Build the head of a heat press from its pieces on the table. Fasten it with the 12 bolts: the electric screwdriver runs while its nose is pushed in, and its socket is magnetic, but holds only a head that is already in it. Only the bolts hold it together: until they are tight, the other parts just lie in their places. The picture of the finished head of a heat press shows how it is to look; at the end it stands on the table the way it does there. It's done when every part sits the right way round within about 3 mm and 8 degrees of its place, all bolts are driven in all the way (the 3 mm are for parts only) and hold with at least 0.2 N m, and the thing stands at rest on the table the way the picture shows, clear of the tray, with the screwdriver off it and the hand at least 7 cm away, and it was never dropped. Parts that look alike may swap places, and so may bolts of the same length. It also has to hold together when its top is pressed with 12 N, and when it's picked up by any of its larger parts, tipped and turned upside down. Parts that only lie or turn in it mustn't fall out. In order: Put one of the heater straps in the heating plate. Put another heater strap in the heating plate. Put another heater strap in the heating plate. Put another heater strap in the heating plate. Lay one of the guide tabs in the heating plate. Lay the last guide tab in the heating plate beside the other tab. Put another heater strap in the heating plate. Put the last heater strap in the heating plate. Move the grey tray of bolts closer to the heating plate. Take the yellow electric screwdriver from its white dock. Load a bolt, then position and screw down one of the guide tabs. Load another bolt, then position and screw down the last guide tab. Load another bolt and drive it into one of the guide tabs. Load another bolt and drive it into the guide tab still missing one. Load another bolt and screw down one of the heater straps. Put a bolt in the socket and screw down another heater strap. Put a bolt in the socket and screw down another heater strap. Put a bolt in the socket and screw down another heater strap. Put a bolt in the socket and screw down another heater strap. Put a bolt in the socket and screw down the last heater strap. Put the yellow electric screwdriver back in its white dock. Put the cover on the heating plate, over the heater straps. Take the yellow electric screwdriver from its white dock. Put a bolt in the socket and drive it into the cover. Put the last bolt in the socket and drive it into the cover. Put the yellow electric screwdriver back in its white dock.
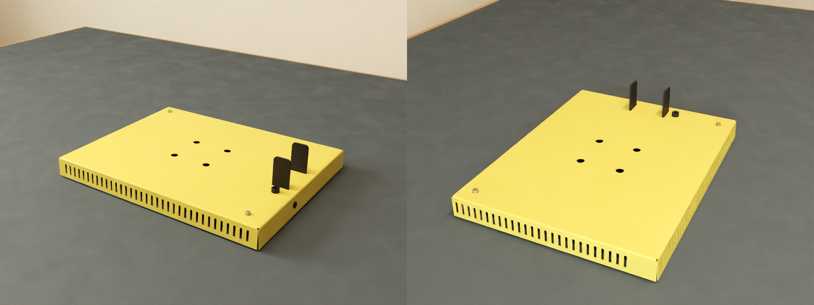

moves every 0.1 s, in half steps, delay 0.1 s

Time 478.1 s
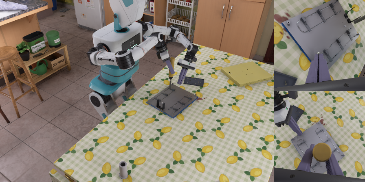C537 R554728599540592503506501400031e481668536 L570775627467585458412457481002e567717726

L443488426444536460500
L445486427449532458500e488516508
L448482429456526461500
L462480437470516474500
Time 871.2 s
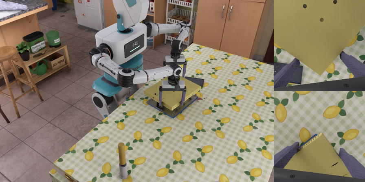C537 R550765558499600504400499501125e483688524 L561764630501600498400501499124e585699703

R515520546512498497500 L495520487487504501500
R512530536512502497500 L494530480
R511534535 L495534478
R509532535 L495530478
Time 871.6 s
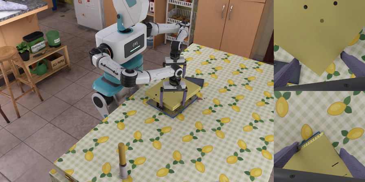C537 R552770562499600503400499498128e486691526 L561769633501600497400501496128e584701707

R508524532 L493522477
R508512532 L491510476
hold
hold
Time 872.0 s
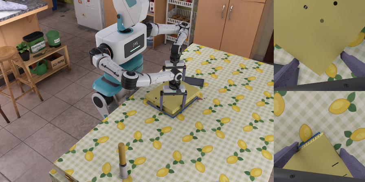C537 R552776562499600504400499497128e487694526 L561775633501600497400501496128e583703707

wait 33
R509496530511502496500 L492494474488506501500
R511496529511500496500 L489494475488504501500
R511500529 L489498475488504501500
R510502531 L492504474
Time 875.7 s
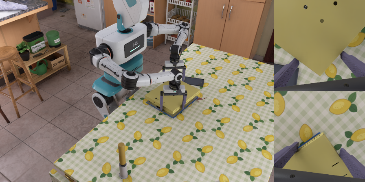C537 R552776562499600504400499496128e487694527 L561775633502600497400502495128e583703707

R509502530 L492502474
hold
hold
R508494532
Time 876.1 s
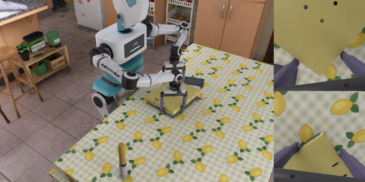C537 R552778562499600504400499496128e487695527 L561777633502600497400502495128e583704707

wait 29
R508496532 L492496474
R508506532 L492508474
R507516534 L492518473
R507520534 L492522473
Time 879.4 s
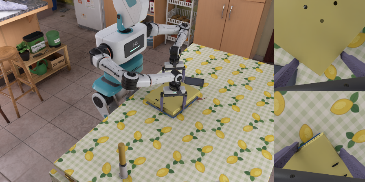C537 R552779562499600503400499496128e487696527 L561778633502600497400502495128e583705707

R507520534 L491520472
R507518534 L490518474
R508512532 L490512474
R508504532 L492502474
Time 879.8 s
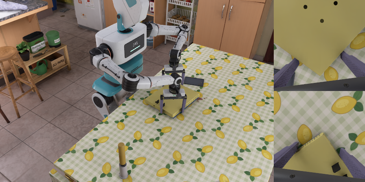C537 R552784562499600503400499496128e487698527 L561784633502600497400502495128e583707706

hold
hold
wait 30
R510496533 L492494473
R510498533 L494494473488506501500
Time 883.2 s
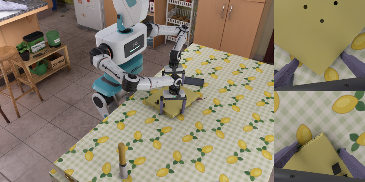C537 R552785562499600504400499496128e487699528 L561786633502600497400502495128e583708706

R510500533 L493496475
R508504532 L493500475
R507502529 L492500479
R507500523 L494500484
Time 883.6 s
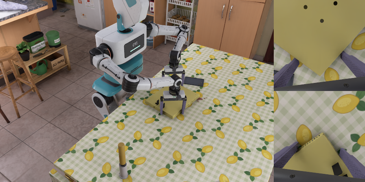C537 R552787562499600504400499496128e488700528 L561786634502600496400501495128e583708707

R505498518 L494500489
R505498513 L496500494
R504498511 L495500496
hold
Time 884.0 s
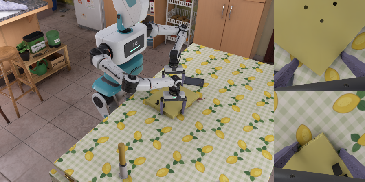C537 R552787562499600506400499496128e487700528 L561786634502600494400502495128e582708709

hold
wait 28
R505498509 L495498491
hold
hold
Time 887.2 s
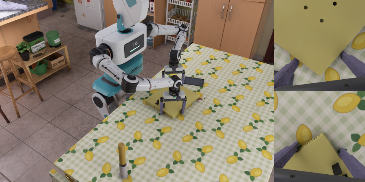C537 R552787562500600507400500496128e486700527 L561786634502600493400501495128e582707709

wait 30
R508498508
R508500506503502499500
hold
hold
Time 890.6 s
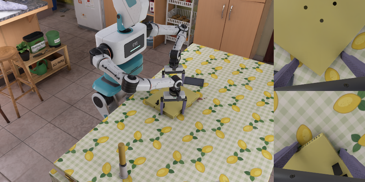C537 R553787562499600507400499496128e487700527 L561786634502600493400501495128e582707709

hold
hold
hold
hold
hold
hold
R506498507
hold
hold
hold
hold
hold
hold
hold
hold
hold
hold
hold
hold
hold
hold
hold
hold
hold
R504498506 L495498491
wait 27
R503498503 L496498494
R501498498 L496498500
R500498489498504499500 L496498509503504499500
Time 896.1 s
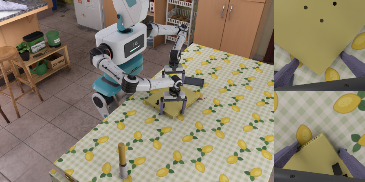C537 R553787562499600507400500496128e487700527 L561786634501600493400501495128e582707709

R501500483494502499500 L498500514507504499500
R501500487 L501500512
hold
L500500500
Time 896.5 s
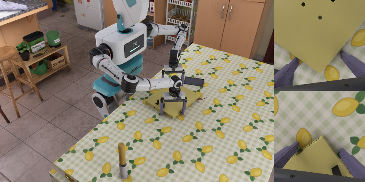C537 R553787559500600505400500497128e486700527 L561786636502600496400502497128e582707710

hold
L500500500
hold
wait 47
R499490502 L500490500
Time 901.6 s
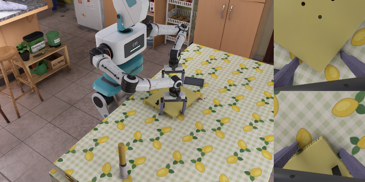C537 R553786559500600505400500497128e486700527 L561786636502600496400502497128e581707710

R499472502 L502474501
R494454499 L507454499
R484440493 L514438498e505468502
R465444480 L531436494502500501500
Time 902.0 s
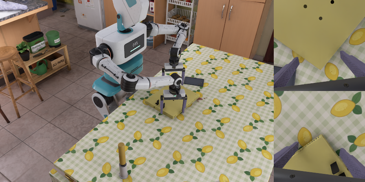C537 R552781559500600505400500497128e485697526 L561780636502600495400502497128e582705710

R444460464497500501500e447470461 L554446487504500502500
R428476455 L567458482505500502500
R422486450 L569468483506500501500
R421486445 L558476487504500500500
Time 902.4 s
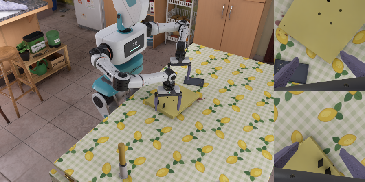C537 R541771553501600503400501497128e474691518 L572768633501600498400501497128e583698709

R423482446497500501500 L544482489503500499500
R421482447 L527490494
R420484445 L512496499
R420486445499500502500e408488485
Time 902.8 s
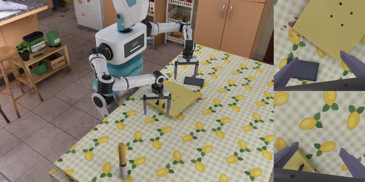C537 R523768541501600502400501497128e454689510 L582764631500600500400500498128e584697706

R423488451
R436492461
R457494470497500501500
R475498482
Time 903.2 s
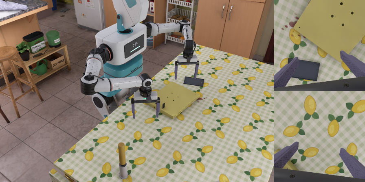C537 R507765531501600502400501497128e435688509 L582764631501600500400501498128e584698706

R490500493
hold
hold
hold
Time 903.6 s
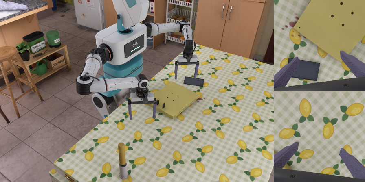C537 R504765528501600501400501497128e431688509 L582764631501600500400501497128e584698706

hold
R502500501 L502500501 B498500504
R509500504500498500500 L502500510500496500500 B492500515
R524500511500494500500 L501500527500492500500 B484500530
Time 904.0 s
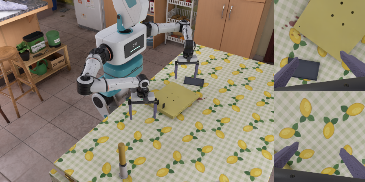C537 R505765529500600501400500496128e432688509 L582764632501600500400501496128e584698706

R538498519500490500500 L500500544500490500500 B476499544
R542498523500490500500 L500500550500490500500 B469498555
R538498523500490500500 L497498547500490500500 B465498563
R531498523498490499500 L494498539500490500500 B462498569
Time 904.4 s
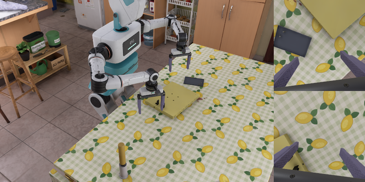C537 R518765547500600501403500475128e449688512 L572764665501600501403501475128e563697734

R524500519499492497500 L494500528 B461498571
R512500512501496498500 L495500517500496500500 B462497570
R502500501 L497500503 B465497565
R495502491500502500500 L502500490500502500500 B469498558
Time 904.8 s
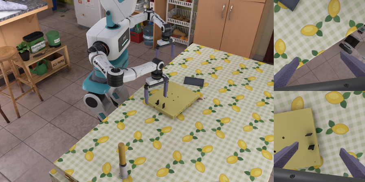C537 R526765574500600501413500450128e468688524 L548764701501600500413501450128e521696767

R490502483500504500500 L509500480502506501500 B474499548
R483500475500508500500 L515500472502508501500 B481499536
R476500465500510500500 L519500462500508500500 B489500521
R472502459500512500500e455496473 L522500455500510500500 B495500505
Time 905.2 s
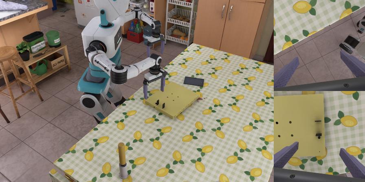C537 R524765585500600501418500443128e473688530 L533764713501600501418501443128e496697778

R467502457502512501500 L526502450500514500500e548500462 B491500487
R462500452502514501500 L527500444502516501500 B480501469
R454498451500516500500 L521496439500516500500 B468502454
R451500457500514500500 L514498443500514500500 B460502443
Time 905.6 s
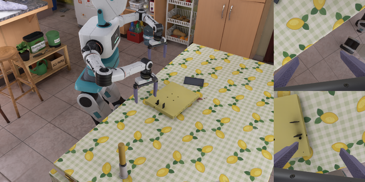C537 R505765571500600501410500456128e453686524 L535764696500600501410500457128e504697768

R460498467500512500500 L513498451499512497500 B457502438
R472498479498508499500 L506500466499508497500 B458502440
R492500494 L502500490 B464502448
R514500508499496502500 L500502515500496500500 B473501461
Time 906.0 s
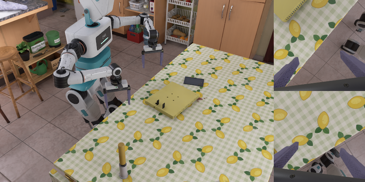C537 R461765558501600501402501481128e399688525 L523764671501600501402501481128e511699747

R533500519501492503500 L502502536500492500500 B486500479
R546500525499488502500 L500502548499488502500 B499500490
R539502522500490500500 L501502542499490502500 B513500483
R510502507500498500500 L502502510500498500500 B526500466
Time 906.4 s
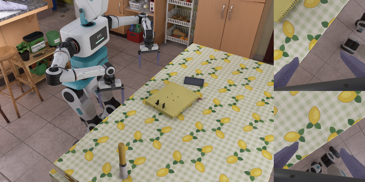C537 R457765561500600501402500481128e388688529 L519764674500600500402501481128e508698747

R476502485500508500500 L502500470500506500500 B536499450
R461504478502512501500 L503502453502510501500 B541497440
R463502484502510501500 L498500460502510501500 B542497438
R477500492 L497500477500506500500 B538498443
